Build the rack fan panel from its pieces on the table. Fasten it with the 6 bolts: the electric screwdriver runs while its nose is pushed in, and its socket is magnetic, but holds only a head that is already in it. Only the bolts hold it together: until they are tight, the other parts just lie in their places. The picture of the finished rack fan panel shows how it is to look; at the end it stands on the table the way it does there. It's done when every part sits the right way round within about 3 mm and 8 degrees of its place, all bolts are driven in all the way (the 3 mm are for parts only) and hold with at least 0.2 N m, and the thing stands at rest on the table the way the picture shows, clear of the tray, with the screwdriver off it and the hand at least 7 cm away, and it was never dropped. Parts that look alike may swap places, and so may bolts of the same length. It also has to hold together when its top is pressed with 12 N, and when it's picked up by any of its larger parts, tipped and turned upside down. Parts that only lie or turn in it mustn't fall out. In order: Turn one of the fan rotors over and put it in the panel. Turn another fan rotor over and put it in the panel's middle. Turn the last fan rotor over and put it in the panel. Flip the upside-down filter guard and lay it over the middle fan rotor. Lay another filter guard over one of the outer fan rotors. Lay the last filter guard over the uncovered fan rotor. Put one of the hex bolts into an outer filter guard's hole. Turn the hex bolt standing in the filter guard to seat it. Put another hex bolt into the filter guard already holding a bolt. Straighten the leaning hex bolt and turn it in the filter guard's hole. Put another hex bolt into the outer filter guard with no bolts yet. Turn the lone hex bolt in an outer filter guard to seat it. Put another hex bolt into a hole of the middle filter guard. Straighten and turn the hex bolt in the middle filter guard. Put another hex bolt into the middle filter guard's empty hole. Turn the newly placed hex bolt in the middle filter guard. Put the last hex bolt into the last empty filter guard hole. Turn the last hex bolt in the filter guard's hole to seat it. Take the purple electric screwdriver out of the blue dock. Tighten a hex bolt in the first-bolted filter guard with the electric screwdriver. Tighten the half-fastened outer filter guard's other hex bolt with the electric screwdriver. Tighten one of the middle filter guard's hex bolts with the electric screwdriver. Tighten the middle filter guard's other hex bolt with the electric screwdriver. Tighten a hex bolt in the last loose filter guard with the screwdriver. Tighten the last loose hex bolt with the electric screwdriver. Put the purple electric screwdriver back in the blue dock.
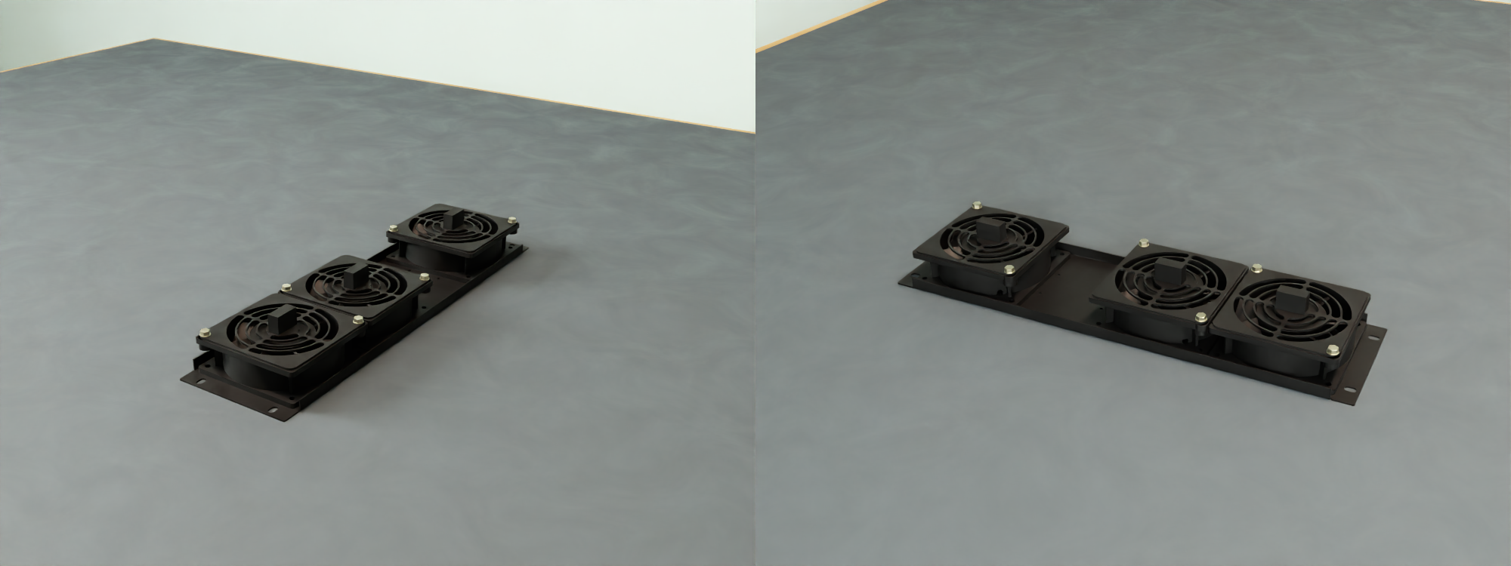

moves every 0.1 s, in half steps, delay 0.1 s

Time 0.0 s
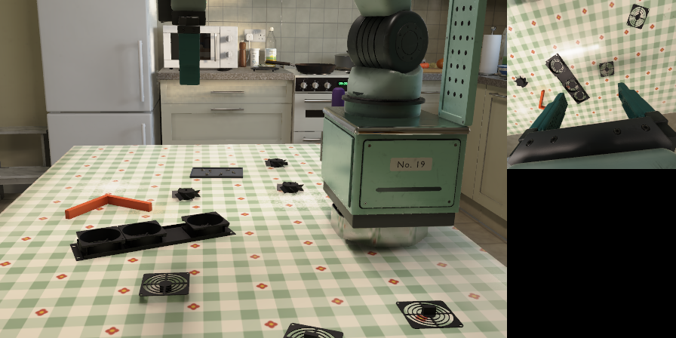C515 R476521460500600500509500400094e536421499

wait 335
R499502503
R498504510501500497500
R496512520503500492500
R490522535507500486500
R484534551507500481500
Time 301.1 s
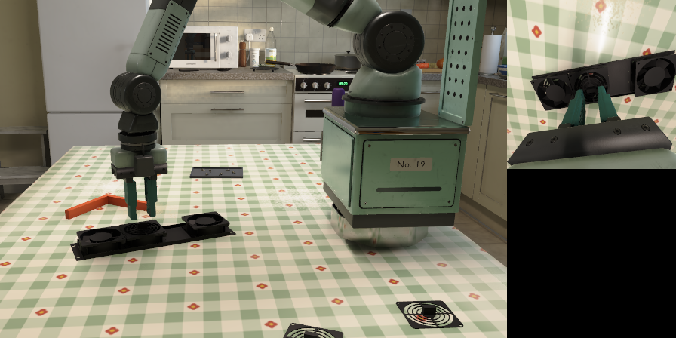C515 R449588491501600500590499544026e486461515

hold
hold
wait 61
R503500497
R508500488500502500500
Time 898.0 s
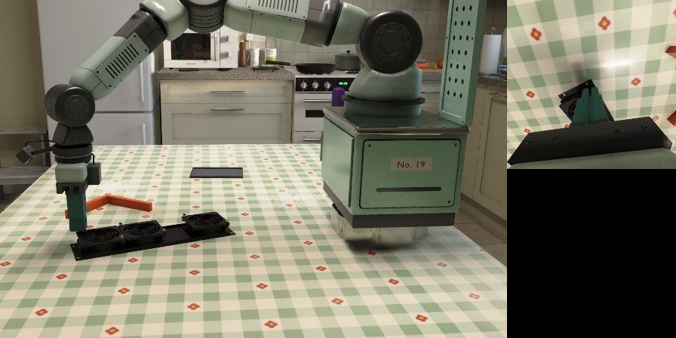C515 R420593486500600500501500600004e477487519

R500504500500598500500
R500504500500596500500
R500504500501598502500
R500504500501596502500
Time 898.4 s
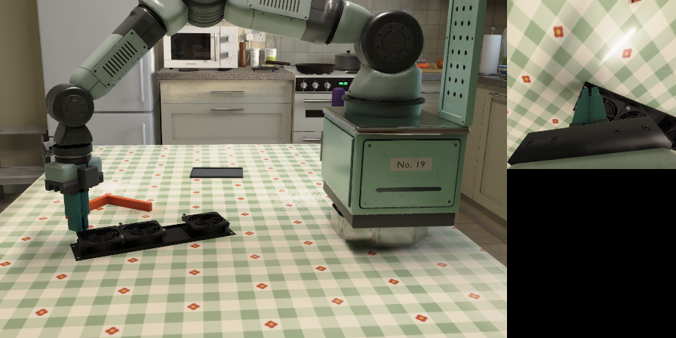C515 R419593486500600499565500576004e477484514

R500504500500594500500
R500504500500596500500
R500504500500596500500
R500504500500594500500
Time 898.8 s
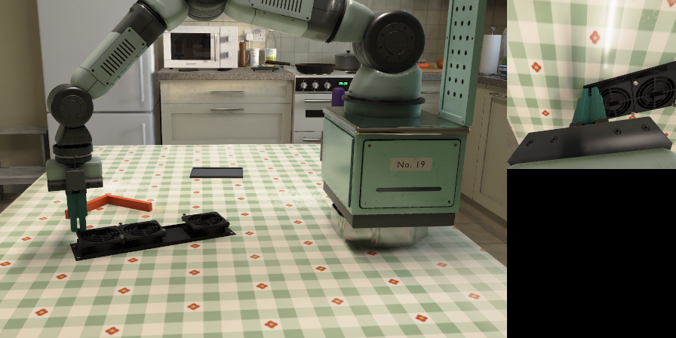C515 R419593486500600500597501525004e478483510

R500504500500598500500
R500504500500598500500
R500504500500596500500
R500504500500596500500
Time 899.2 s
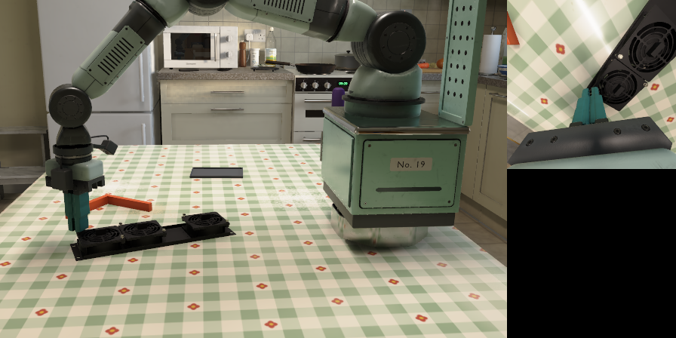C515 R419593486500600500590500457004e479481505

R500504500500590500500
R500504500500578500500
R500504500500558500500
R500504500502530499500
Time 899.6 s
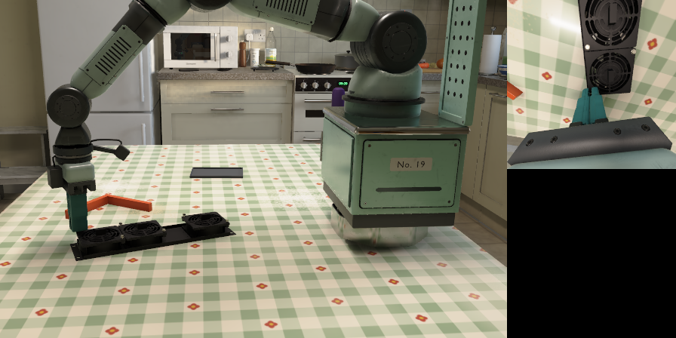C515 R419593486500600500542500409004e480481499

hold
hold
hold
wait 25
R500504500501508502500
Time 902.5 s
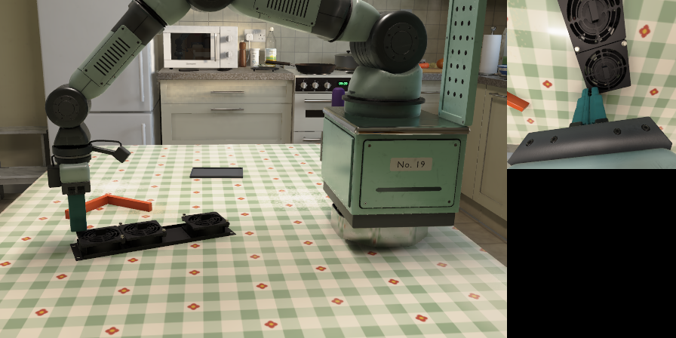C515 R419593486500600500535500406004e480481498

R500504500501520502500
R500504500498540501500
R500504500498568501500
R500504500500586500500
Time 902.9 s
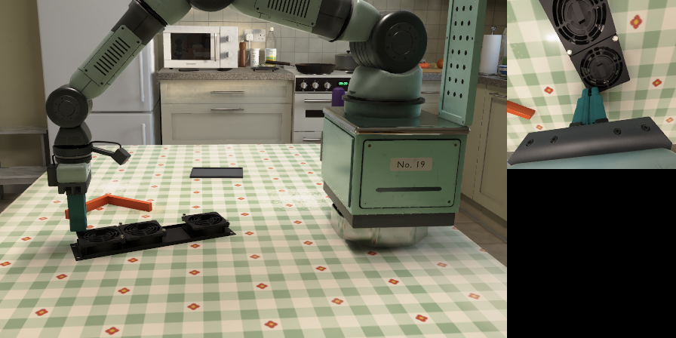C515 R420593486500600500514500401004e480481497

R500504500502594499500
R500504500500596500500
R500504500500594500500
R500504500500596500500
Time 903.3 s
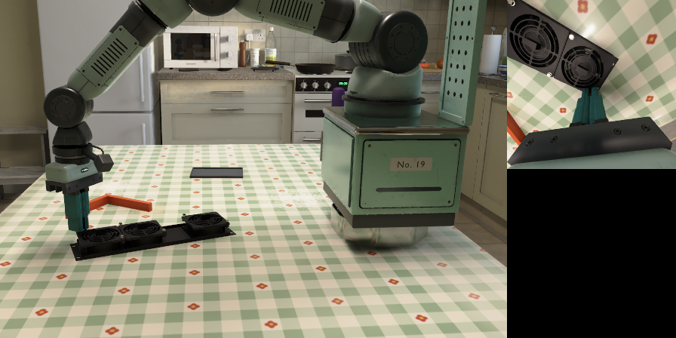C515 R420593486500600500442500419004e482482491

R500504500500596500500
R500504500501596502500
R500504500500596500500
R500504500500596500500
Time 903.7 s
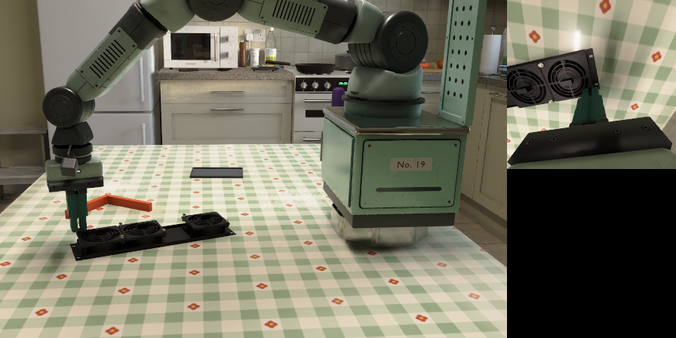C515 R420593486500600500406500467004e483483487

R500504500502596499500
R500504500502598499500
R500504500501596502500
R500504500501596502500
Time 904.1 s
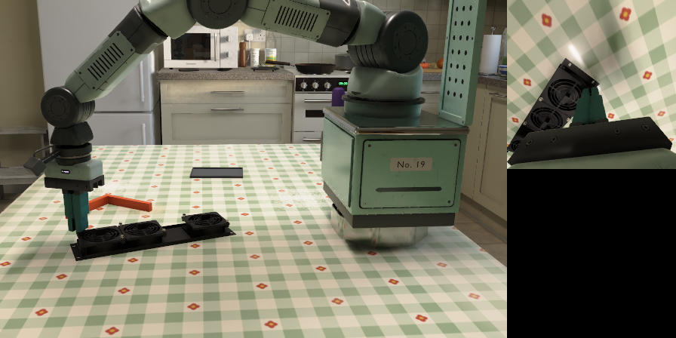C515 R420593486500600500406501535004e484486482

R500504500500594500500
R500504500500594500500
R500504500500594500500
R500504500500584500500
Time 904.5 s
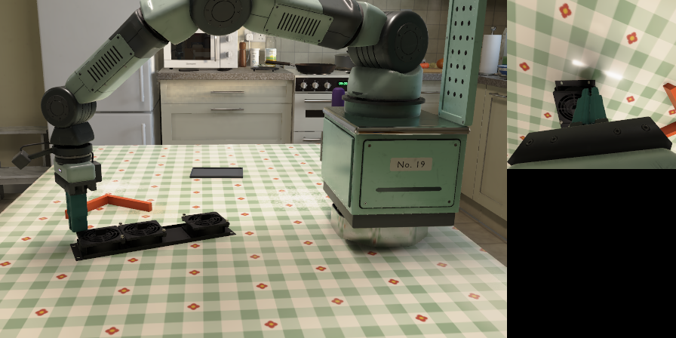C515 R420593486500600500450500586004e486488478

R500504500500570500500
R500502500502542499500
R500500500500520500500
hold
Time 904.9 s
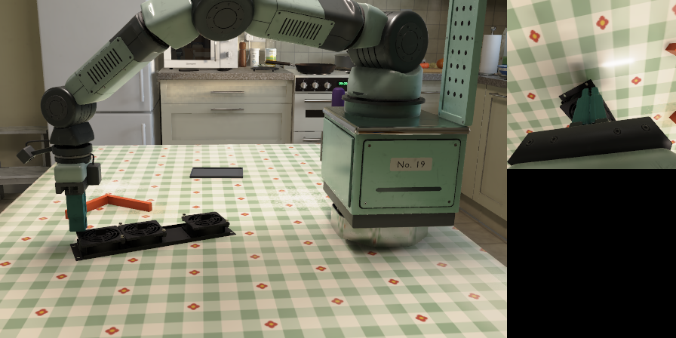C515 R419593486500600500490500599004e487490475

R500500500500500500515
R500500500500500500511
hold
hold
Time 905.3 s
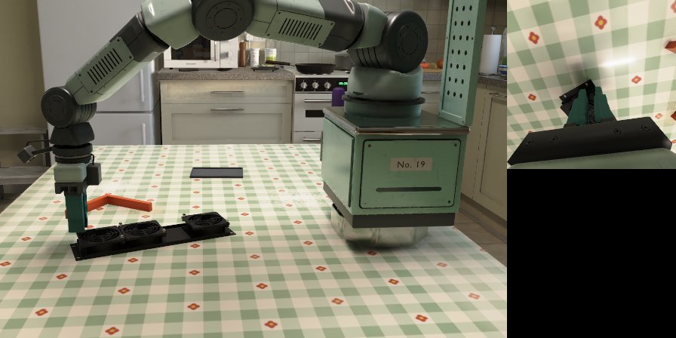C515 R419593486500600499491501600015e487490475

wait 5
Re495488513
hold
R500500500
hold
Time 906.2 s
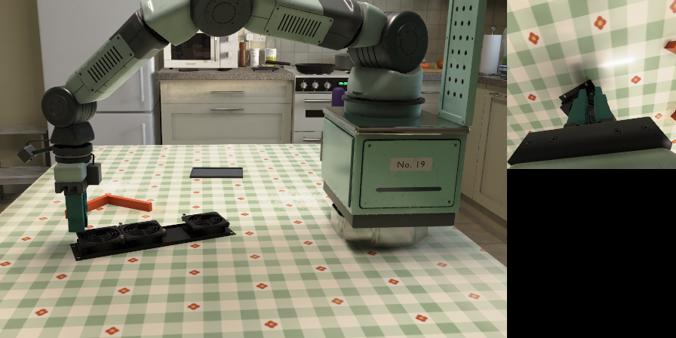C515 R419593486500600499491501600015e486488477

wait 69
R501498502
R501492502500498500540
R507486510500492500540
R516478521500484500540
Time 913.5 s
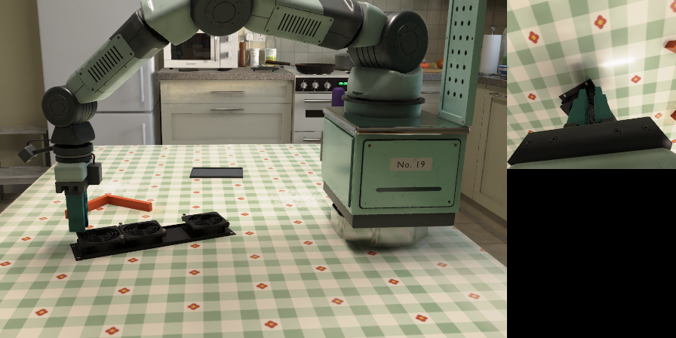C515 R420593486500600499490501599017e486487477

R527470540500474500540
R535464557500462500528
R543462568500454500500
R548462575502450499500
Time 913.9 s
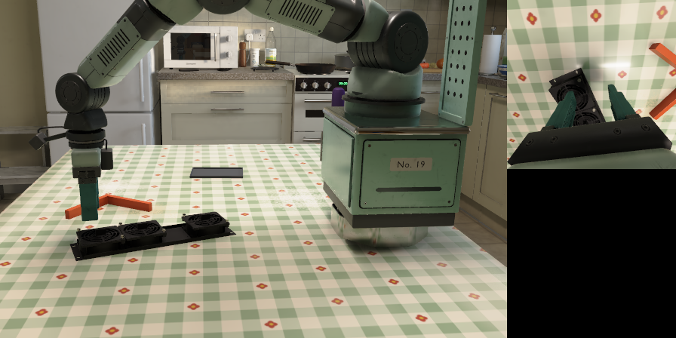C515 R426586496500600499468501595066e488474482

R553462581502448499500
R556462582500446500500
R559462585500446500500
R560462582500446500500
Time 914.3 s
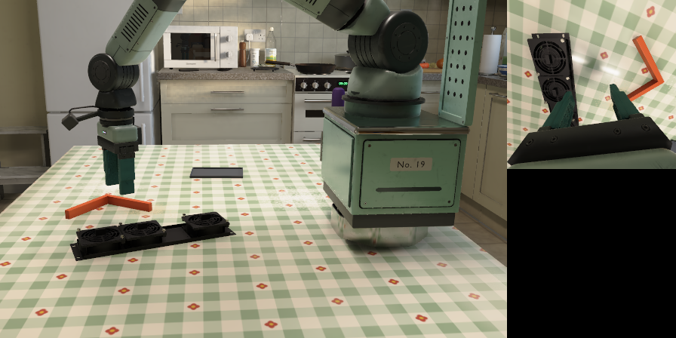C515 R436579511499600500438500579066e490462491

R559462581501448497500
R556464578501450497500
R559466581500450500500
R560466578500450500500
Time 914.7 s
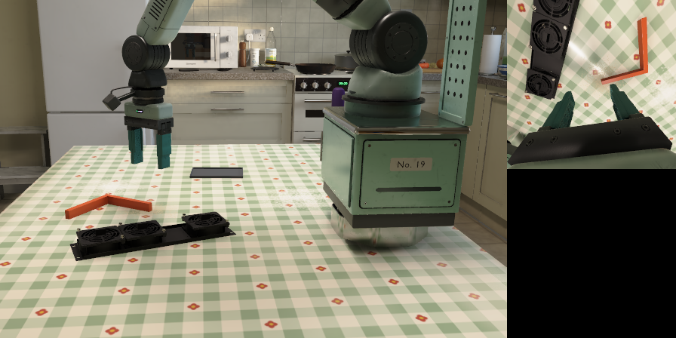C515 R448571528500600500413500550066e495449505

R560466578500452500500
R558468577501454497500
R557468575501454497500
R562468577500452500500
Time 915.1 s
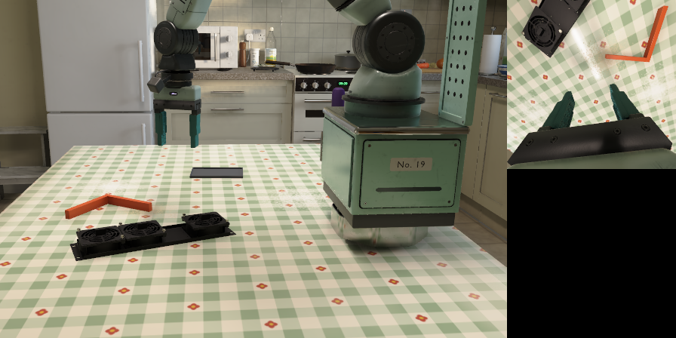C515 R462563547500600500401500512066e505438522

R566466582500452500500
R566468582499452498500
R566468580499452498500
R564472576500454500500
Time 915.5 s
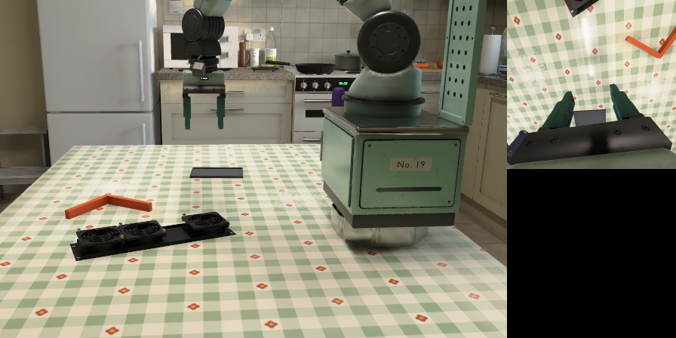C515 R474557562500600500402500481066e513433532

R566472575502456499500
R566470575502456499500
R569470578500454500500
R568472574500454500500
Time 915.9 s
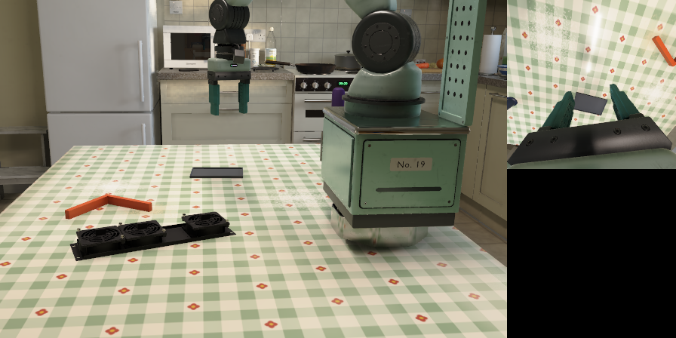C515 R490550580499600501416500446066e527427543

R568474574500456500500
R568476576501456497500
R570476575501456497500
R569476574500456500500
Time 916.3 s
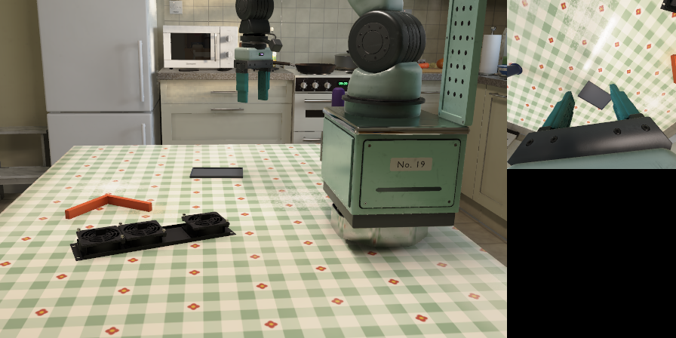C515 R505544596500600500438500421066e537426550

R571478573500456500500
R570480569500458500500
R574480569500456500500
R574480569500454500500
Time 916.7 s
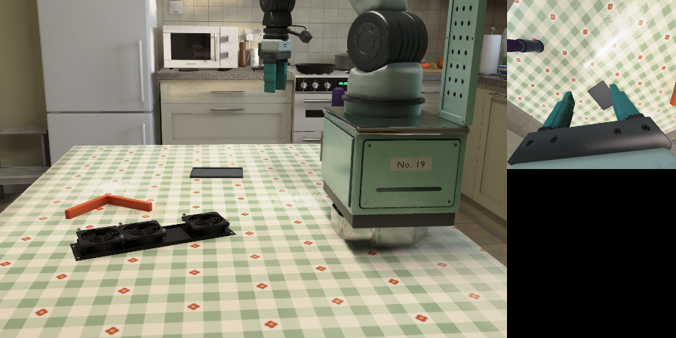C515 R518540610500600500462500407066e543426555

R578482568502454499500
R580484569502454499500
R580488564500456500500
R580490562500454500500
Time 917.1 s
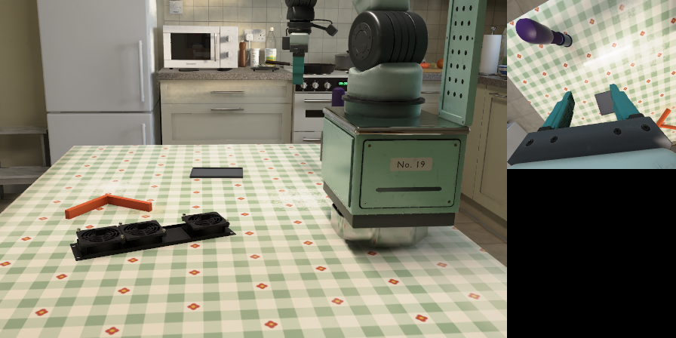C515 R537536626500600500499500400066e554428564

R579496556500452500500
R586502553502446499500
R578508539502448499500
R568512528500452500500
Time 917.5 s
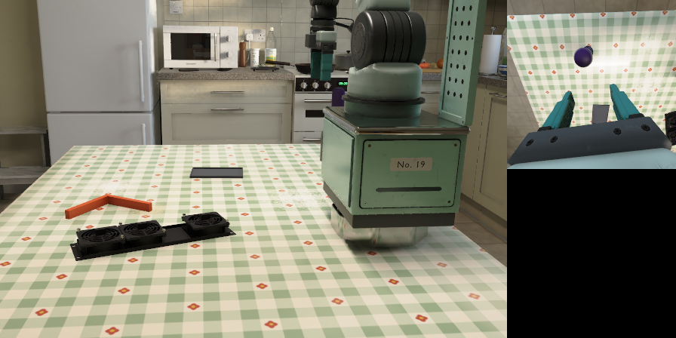C515 R554535637500600500535500406066e563431571

R547514516500464500500
R530512508502474499500
R516508501502486499500
R506504499500494500500
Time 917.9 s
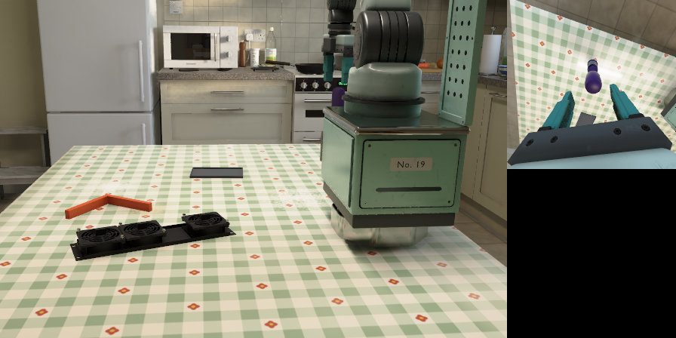C515 R563538640500600500556501417066e567433573

hold
hold
hold
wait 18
R500502500500500500488
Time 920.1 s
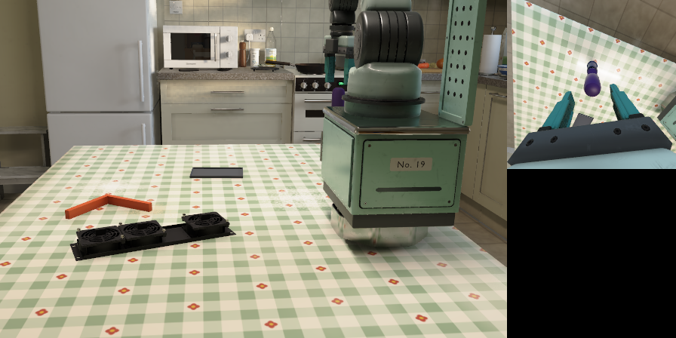C515 R564538640500600500558501419066e567433573

R500510500
R500522500
R502538499
R502550499
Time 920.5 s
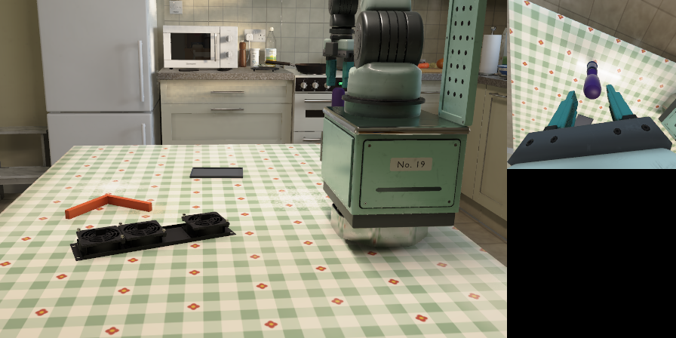C515 R564543640500600500558501419054e567434575

R501558497
R499560498
R499554498
R501548497
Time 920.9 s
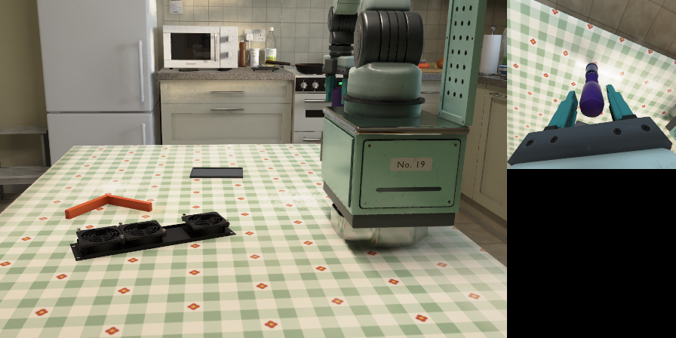C515 R564554640500600500558500419054e567438580

R502538499
R500528500
R501514502
R501508502
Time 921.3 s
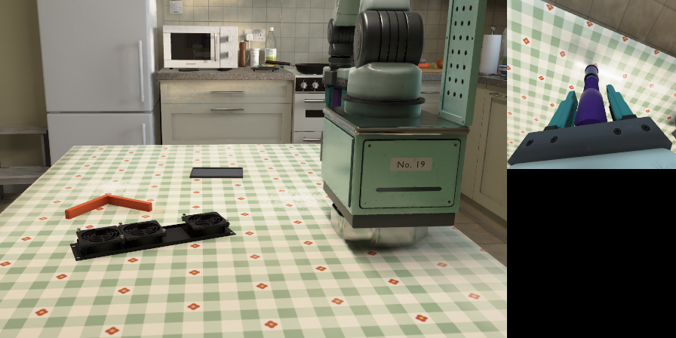C515 R564561640500600500558500419054e567442584

hold
hold
R500500500500502500460
R499500498500500500460
R499500498500500500460
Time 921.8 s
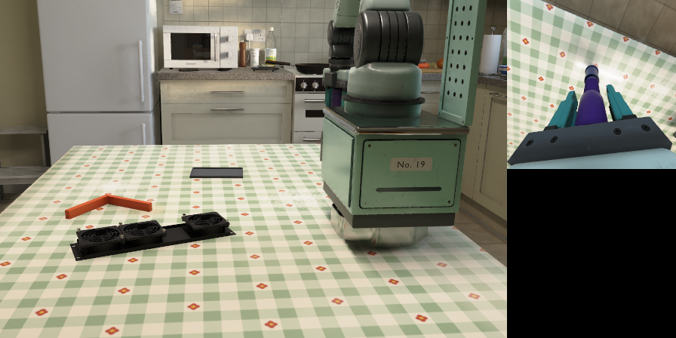C515 R564562640500600500558501418054e567443584

R500500500500500500460
R501500502500500500490
R500500500500500500490
R500500500500500500490
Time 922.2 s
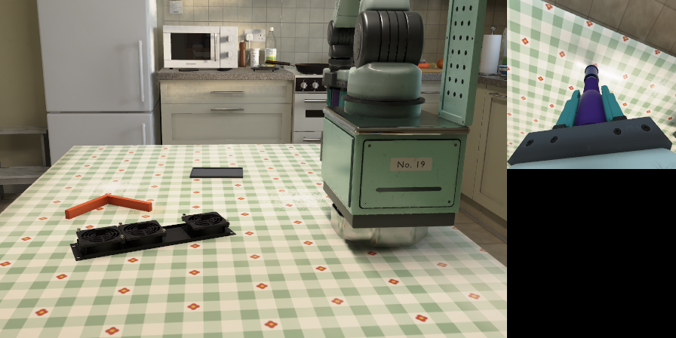C515 R564562640500600500558500418037e567443584

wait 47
R500494500
R500484500
R501466502
R499444503
R498424501
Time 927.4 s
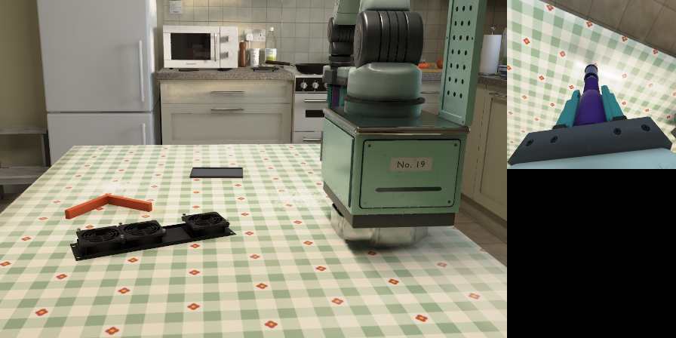C515 R564558640500600500558500418037e567441583

R498408501500502500500
R494406492500508500500
R486424480500518500500
R475448461500532500500
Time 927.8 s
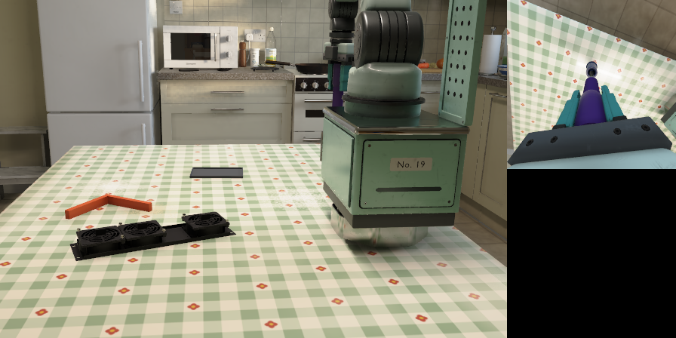C515 R563539639500600500554500416037e566431571

R466474445500548500500
R455494432500560500500
R447510423500568500500
R439516416500574500500
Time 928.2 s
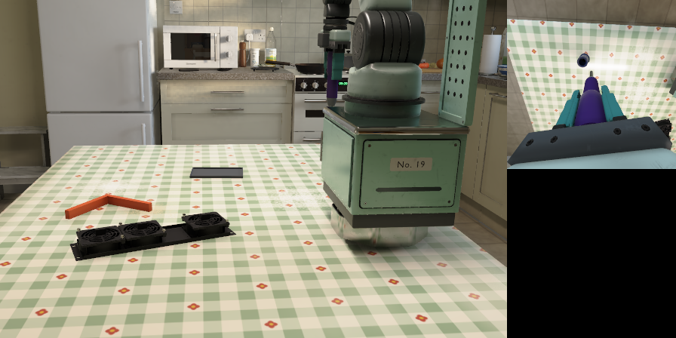C515 R555535627500600501520501402037e560425561

R438514414498574501500
R438512419498570501500
R438512419498568501500
R437512417498568501500
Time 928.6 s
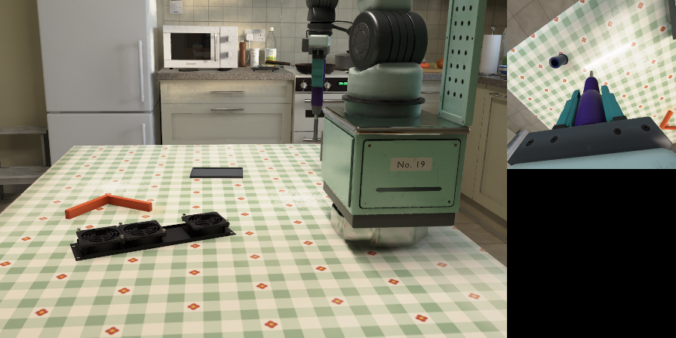C515 R544538611500600501473501404037e555422553

R440510418500566500500
R441510419500562500500
R436510415498564501500
R437508417498562501500
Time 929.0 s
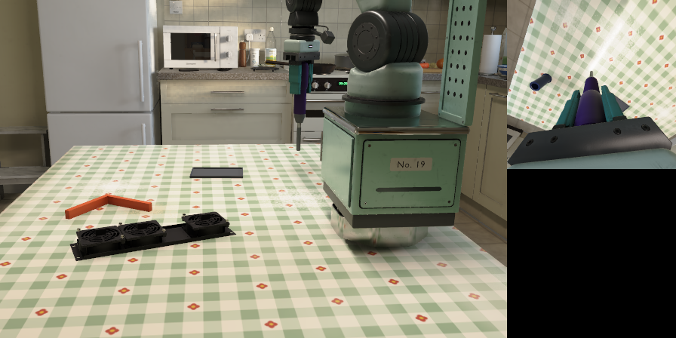C515 R530541593500600501431501427037e550420544

R438508414500562500500
R439506416500560500500
R440506418498558501500
R440506418498558501500
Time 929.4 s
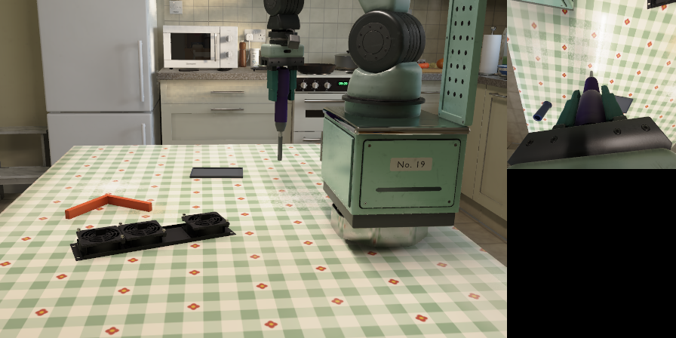C515 R517543575500600501407500464037e546418536

R441504415498560501500
R442504412500560500500
R445504411500558500500
R446502408498558501500
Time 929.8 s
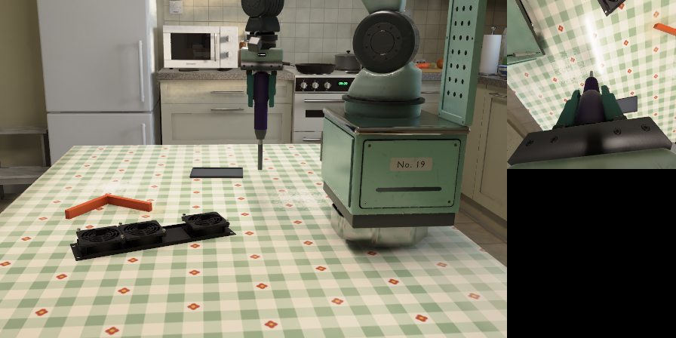C515 R503545555500600501401500512037e540419527

R448500407498556501500
R454498406500556500500
R462498409500554500500
R470500406498554501500
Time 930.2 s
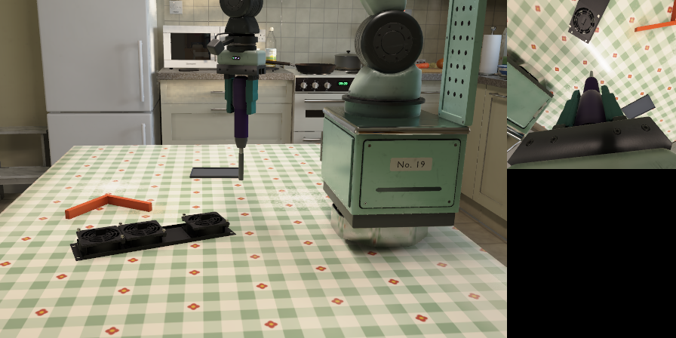C515 R493545535500600500414500551037e536419518

R476500401498554501500e492504464
R484498399500552500500
R493496404500550500500
R501498420500540500500
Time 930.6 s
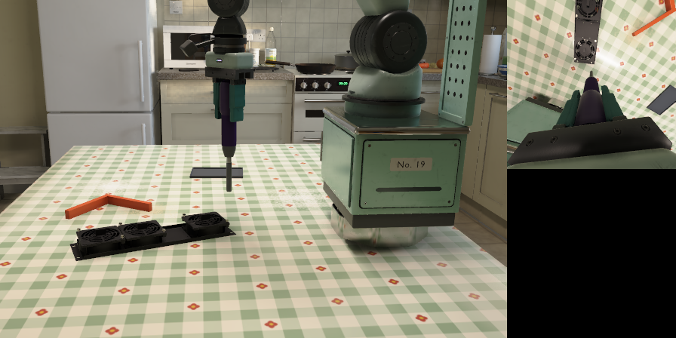C515 R489546513500600500439500580037e535420509

R505502440500530500500
R505504458500520500500
R503504479500510500500
R500504491
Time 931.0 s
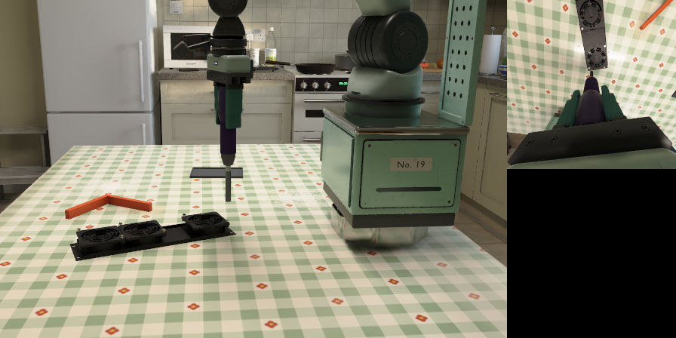C515 R490547502500600500456500590037e535420505

hold
hold
hold
hold
hold
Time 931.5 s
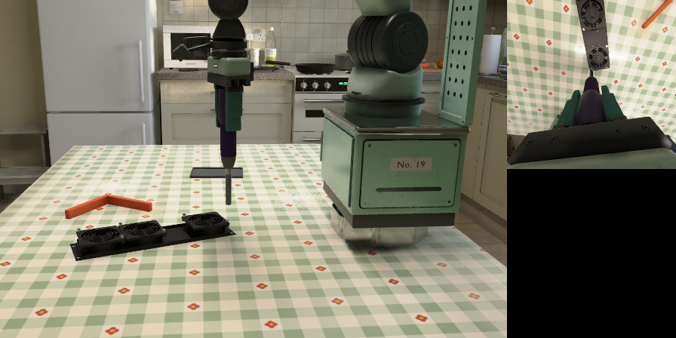C515 R490547501500600500457500590037e535421505

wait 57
R500502500
R499508498
R497518499
R497524497
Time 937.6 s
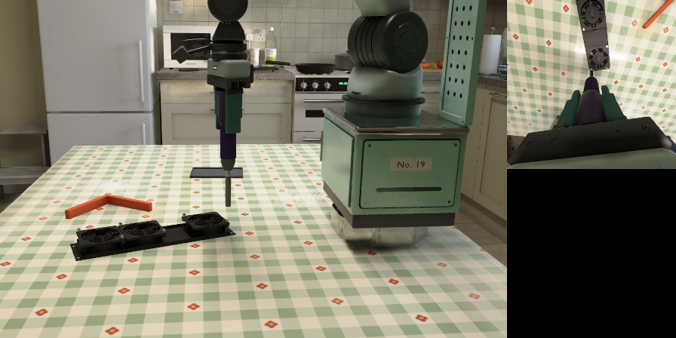C515 R489549501500600500457500590037e533422504

R498524496
R499520498
R498512501
R500508500
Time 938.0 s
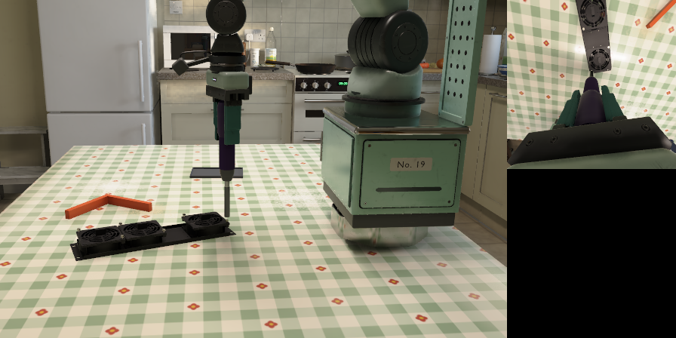C515 R489554501500600500457500590037e529424502

R499504498
R500504500
hold
R500500500
